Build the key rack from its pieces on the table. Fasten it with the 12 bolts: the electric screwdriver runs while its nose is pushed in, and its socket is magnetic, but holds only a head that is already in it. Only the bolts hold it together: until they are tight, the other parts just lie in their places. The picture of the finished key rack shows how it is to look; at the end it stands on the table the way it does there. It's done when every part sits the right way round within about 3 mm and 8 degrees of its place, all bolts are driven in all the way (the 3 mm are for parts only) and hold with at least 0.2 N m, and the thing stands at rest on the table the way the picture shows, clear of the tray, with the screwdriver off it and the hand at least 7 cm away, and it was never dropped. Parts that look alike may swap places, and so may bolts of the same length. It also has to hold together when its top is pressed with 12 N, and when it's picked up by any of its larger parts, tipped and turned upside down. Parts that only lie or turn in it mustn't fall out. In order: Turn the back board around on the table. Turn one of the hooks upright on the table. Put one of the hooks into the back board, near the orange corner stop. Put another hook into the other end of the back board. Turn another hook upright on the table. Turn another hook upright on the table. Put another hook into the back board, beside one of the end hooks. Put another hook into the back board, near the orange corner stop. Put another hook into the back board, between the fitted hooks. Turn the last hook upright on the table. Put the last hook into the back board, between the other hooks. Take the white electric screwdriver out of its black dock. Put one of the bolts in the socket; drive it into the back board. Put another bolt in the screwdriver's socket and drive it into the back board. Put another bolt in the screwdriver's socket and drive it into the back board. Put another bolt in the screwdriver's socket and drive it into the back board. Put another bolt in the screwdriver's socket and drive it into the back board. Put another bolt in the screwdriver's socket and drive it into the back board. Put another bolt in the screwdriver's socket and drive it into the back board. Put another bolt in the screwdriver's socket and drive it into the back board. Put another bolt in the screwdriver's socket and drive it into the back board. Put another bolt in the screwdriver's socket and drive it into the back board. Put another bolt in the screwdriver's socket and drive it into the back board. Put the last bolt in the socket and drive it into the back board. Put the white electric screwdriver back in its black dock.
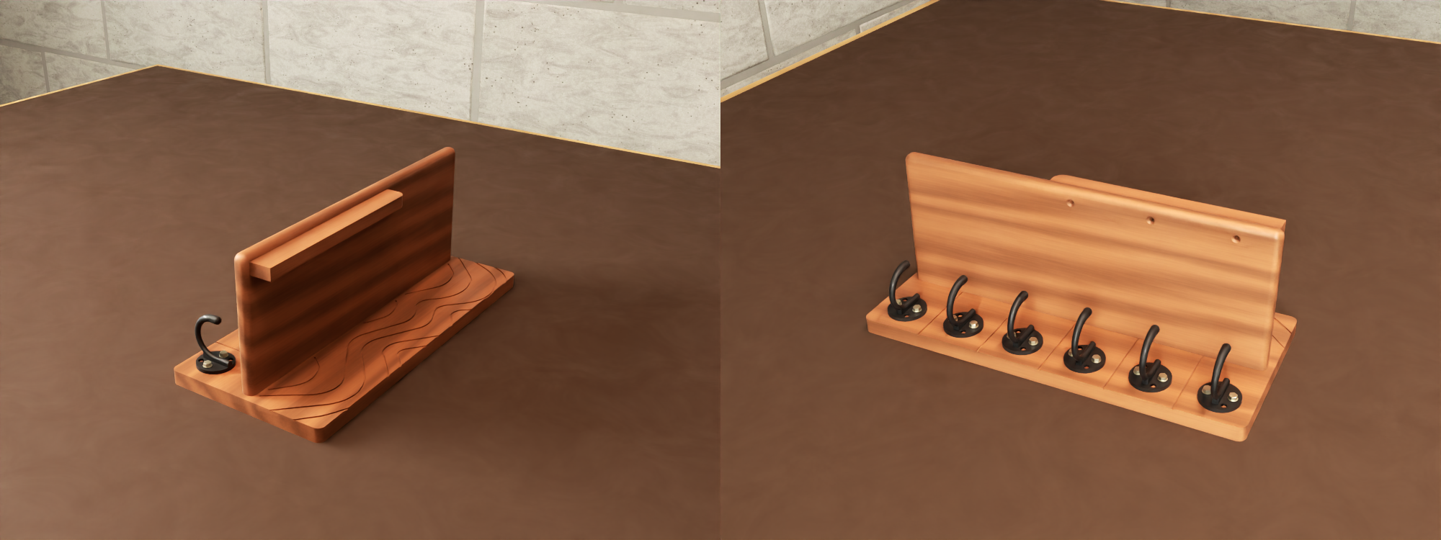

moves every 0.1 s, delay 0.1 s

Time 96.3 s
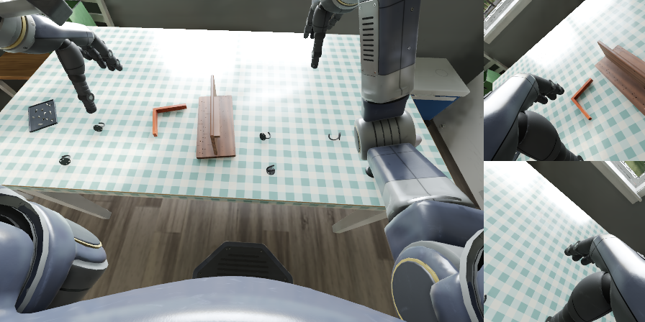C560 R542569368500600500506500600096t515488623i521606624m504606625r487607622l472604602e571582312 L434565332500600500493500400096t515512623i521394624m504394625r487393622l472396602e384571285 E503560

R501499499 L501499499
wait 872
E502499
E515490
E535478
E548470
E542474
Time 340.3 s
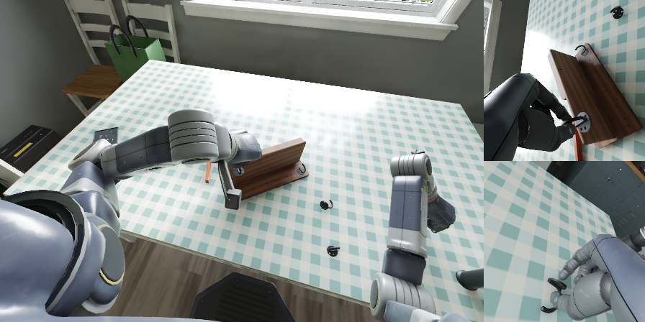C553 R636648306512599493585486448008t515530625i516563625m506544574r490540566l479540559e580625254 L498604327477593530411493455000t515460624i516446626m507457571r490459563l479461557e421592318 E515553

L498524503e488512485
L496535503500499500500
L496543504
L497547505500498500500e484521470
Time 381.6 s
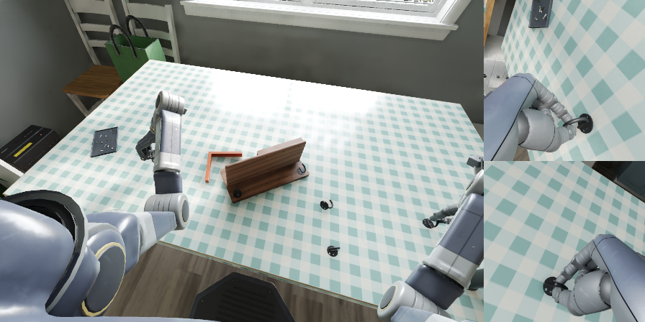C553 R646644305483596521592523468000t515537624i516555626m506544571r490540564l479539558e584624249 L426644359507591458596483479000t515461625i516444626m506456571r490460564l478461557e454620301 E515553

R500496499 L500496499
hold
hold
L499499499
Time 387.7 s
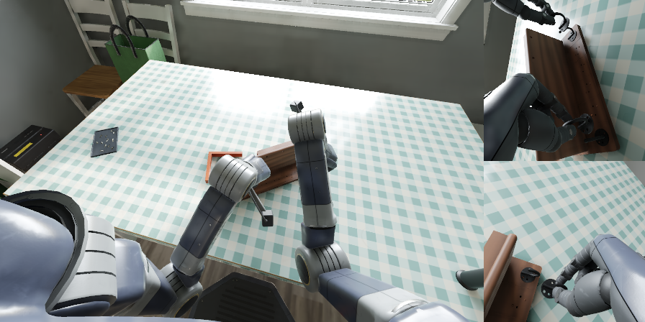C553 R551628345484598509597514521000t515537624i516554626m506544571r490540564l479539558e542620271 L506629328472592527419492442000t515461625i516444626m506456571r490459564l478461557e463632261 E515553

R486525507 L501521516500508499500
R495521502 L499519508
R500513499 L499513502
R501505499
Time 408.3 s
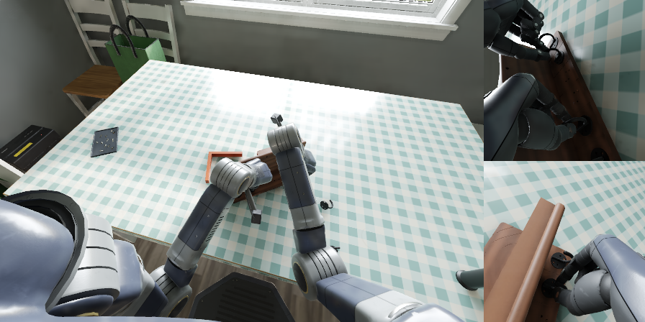C553 R544642349484598509596514525000t515537624i516554626m506544571r490540564l479539558e541622268 L509642335477592530412494453000t515459625i516446625m506456571r490459564l478461557e457633259 E515553

hold
hold
Lt500499499
hold
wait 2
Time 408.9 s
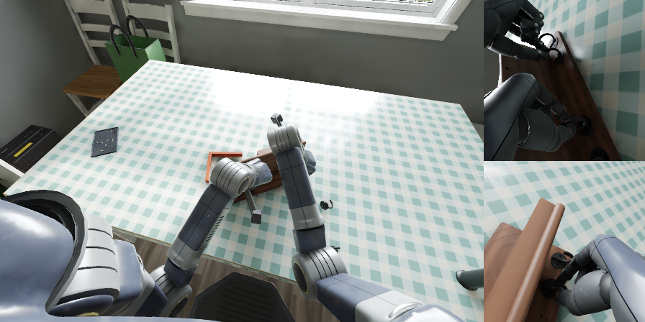C553 R544642349484598509596514525000t515537624i516554626m506544571r490540564l479539558e541622268 L509642335477592530412494453000t515460624i516446625m506456571r490459564l478461557e457633259 E515553

hold
hold
hold
hold
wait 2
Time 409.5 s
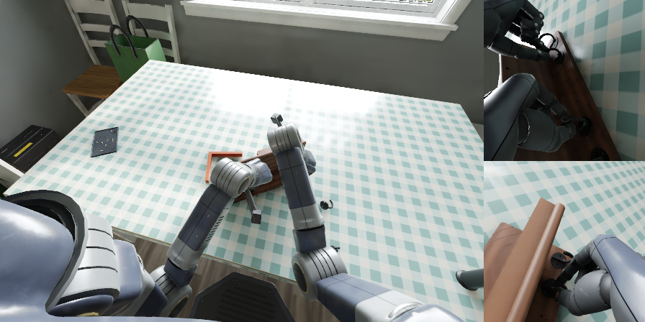C553 R544642349484598509596514525000t515537624i516554626m506544571r490540564l479539558e541622268 L509642335477592530412494453000t515460624i516446625m506456571r490459564l478461557e457633259 E515553

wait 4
L500499499
R500500500 L500498499t499498500
Ri500499500 L499497499
R500500500t500501500i500499500
Rt500499500i500501500 L500499499
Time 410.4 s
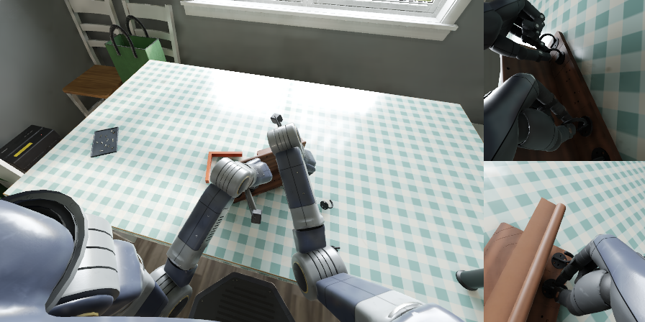C553 R544642349484598509596514525000t515537624i516554626m506544571r490540564l479539558e541622268 L509642335477592530412494453000t515460624i516446625m506456571r490459564l478461557e457633259 E515553

Rt500497500i500502500 Lt501498499
Rt500496500i499504500
L500499499i500502499
Rt500499500i499504500m500500501r500500501l500500501 Lt500499500
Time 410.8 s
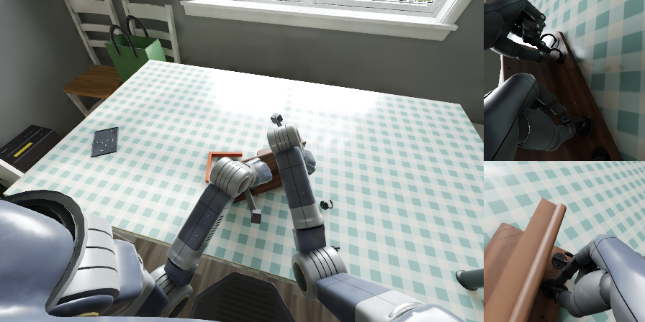C553 R544642349484598509596514525001t515534624i516556626m506544571r490540564l479539558e541622268 L509641335477592530412494453000t515459624i516446625m506456571r490459564l478461557e457633259 E515553

Ri500503500m500500502
Rr500500502l500500501
Rm500500502
Rl501500501
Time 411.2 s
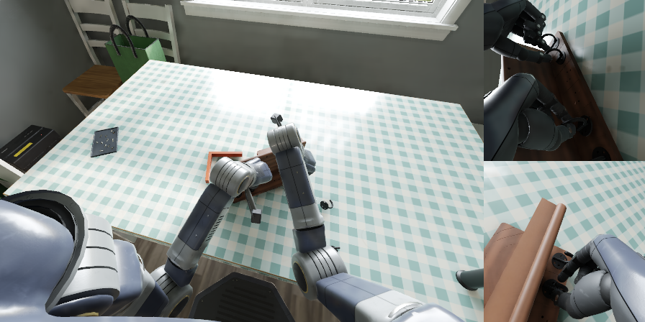C553 R544642349484598509596514525004t515533624i516560626m507544573r490540565l478539558e541622268 L509641335477592530412494453000t515460624i516447625m506456571r490459564l478461557e458633259 E515553

hold
R500497499
R500489499 Lt500498499i500501500
R500482497500496500500
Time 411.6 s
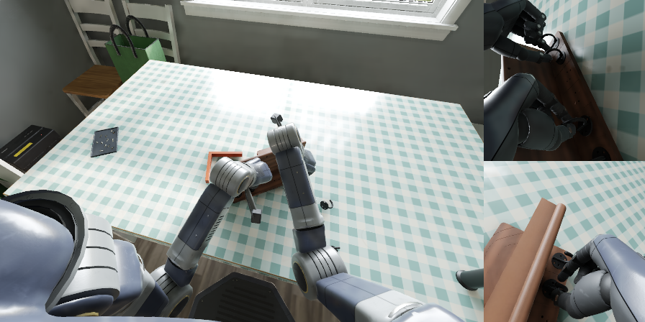C553 R544642349484598509596514525004t515533624i516560626m507544574r490540566l479539559e541622268 L509641335477592530412494453000t515460624i516447625m506456571r490459564l478461557e458633259 E515553

R502479492500487500500 Li500502500
R504480487500479500500 Lt500499500
R506485484500472500500
R506489483500467501500
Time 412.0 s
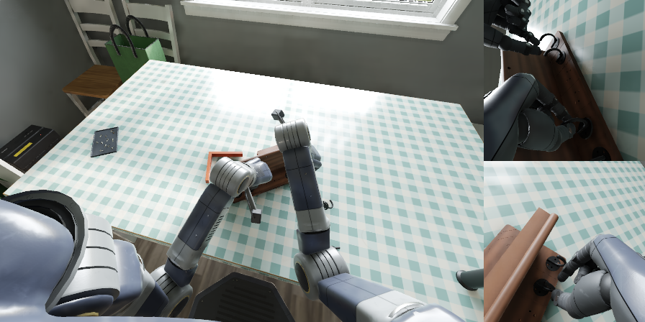C553 R545634346482598506590514541004t515533624i516560626m507544574r490540566l479539559e543623267 L509641335477592530412494453000t515459624i516447625m506456571r490459564l478461557e458633259 E515553

R505493483500465501500 Lt500498499
R505494483500466501500
R505495483499466501500
R506496483499465500500t500497500i499503500 Lt500498500
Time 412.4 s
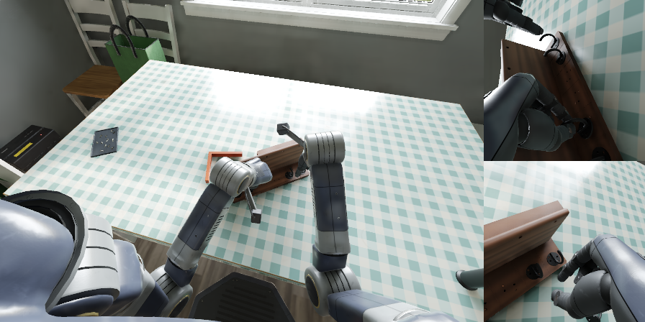C553 R547630339481598496558514580004t515533624i516561626m507544574r490540566l479539559e549627260 L509641335477592530412494453000t515459624i516447625m506456571r490459564l478461557e458633259 E515553

R505498482499465500500
R504498482499466500500
R504497481500466501500
R504497481499466501500
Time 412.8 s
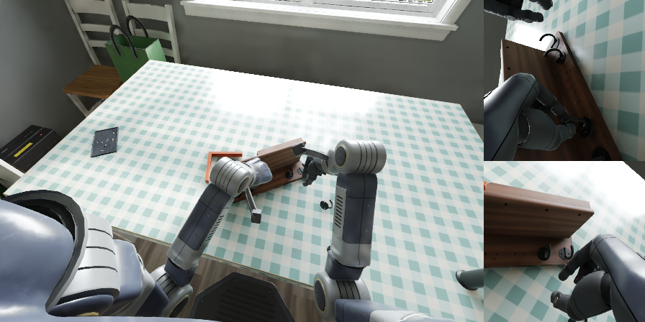C553 R549629331486598486511516598008t515531624i515563626m507544574r490540566l479539559e553628257 L509641335477592530412494453000t515459625i516447625m506456571r490459564l478461557e457633259 E515553

R504498482499466500500
R504499484499467500500
R503499486499472500500
R502498488500476500500e518497504
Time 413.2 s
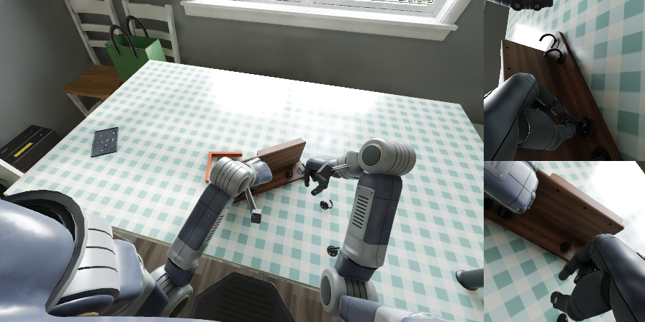C553 R551628324493598480467516593009t515530624i515563626m507544574r490540566l479539559e556628258 L509641335477592530412494453000t515459625i516447625m506456571r490459564l478461557e457633259 E515553

R502498488500476500500e536496499
R504500485499474500500e546494496
R504502483499472500500e546491495
R503502483499470500500e544488497
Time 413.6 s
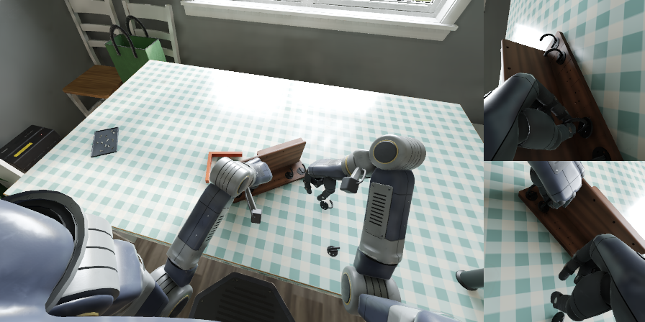C553 R552628318502598479434517573009t515530624i515563626m507544574r490540566l479539559e569626258 L509641335477592530412494453000t515459625i516447625m506456571r490459564l478461557e458633259 E515553

R503500483499467499500e543484499
R504499482499466499500e541480500
R505499481499466500500e539478500
R505500480499466500500e535478500
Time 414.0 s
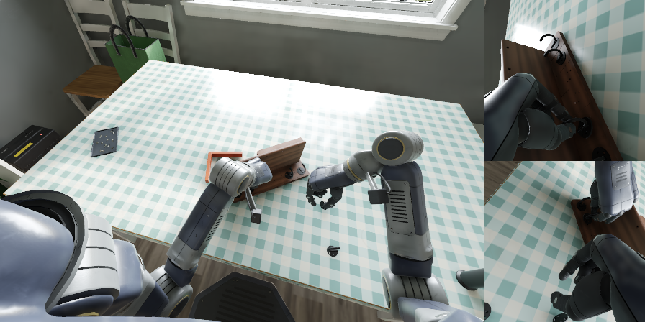C553 R554628311513597481408519534009t515530624i515563626m507544574r490540566l479539559e587620257 L509641335477592530412494453000t515459625i516447625m506456571r490459564l478461557e457633259 E515553

R505502480500466500500e530477501
R504502481500466499500e527477503 Li500502499
R504502481500466499500e525475504
R504502480500466499500e524472504
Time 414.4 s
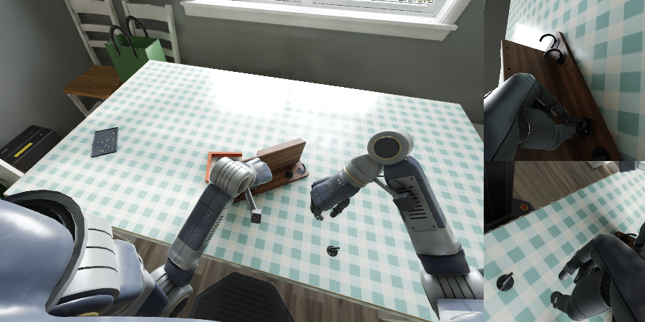C553 R557629302522597491405520478009t515530624i515563626m507544574r490540566l479539559e601610257 L509641335477592530412494453000t515459625i516447625m506456571r490459564l478461557e457633259 E515553

R504503480500466499500e525468505
R504505480500466500500e524464507
R505505481500466500500e521461508
R505506482500466499500e517459510
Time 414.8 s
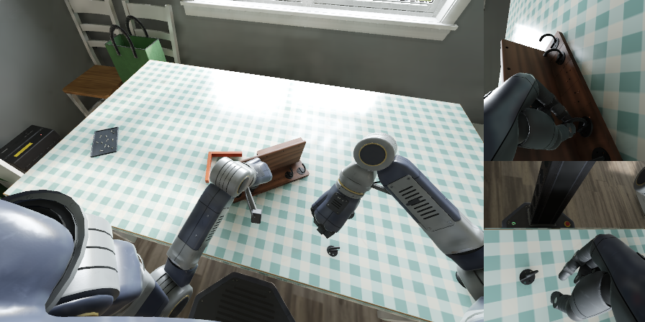C553 R560631294525597504429521433009t515530624i515563626m507544574r490540566l479539559e612596259 L509641335477592530412494453000t515459625i517447625m506456571r490459564l478461557e457633259 E515553

R505507483500466499500e513458512
R506510484500467500500e510458512
R507513485500469500500e507459512
R506517491500478500500e502470511
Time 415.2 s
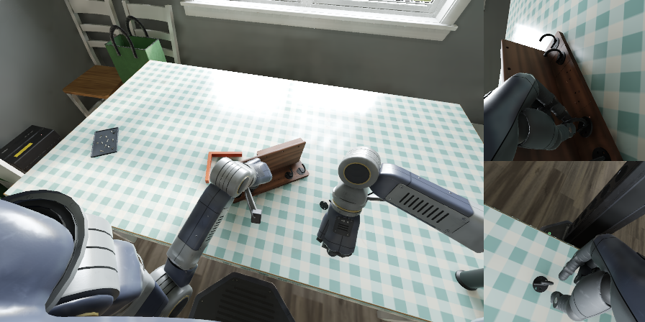C553 R562634287522596515466522409009t515530624i515563626m507544574r490540566l479539559e618578263 L509641335477592530412494453000t515459625i517447625m506456571r490459564l478461557e457633259 E515553

R504519497500489500500
R503518501500496500500
R503515502
R502508501
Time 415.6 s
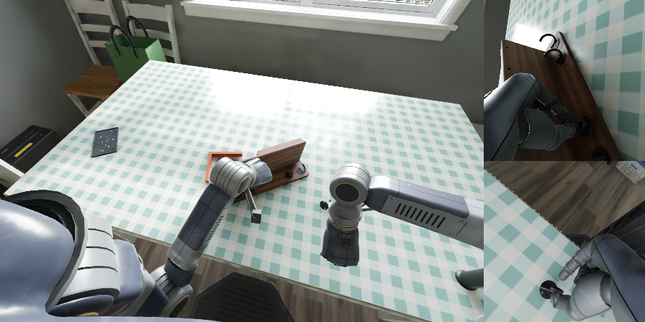C553 R565643285517597520492522403009t515530624i515563626m507544574r490540566l479539559e618572266 L509641335477592530412494453000t515459625i516447625m506456571r490459564l478461557e457633259 E515553

hold
hold
Lt501497499
hold
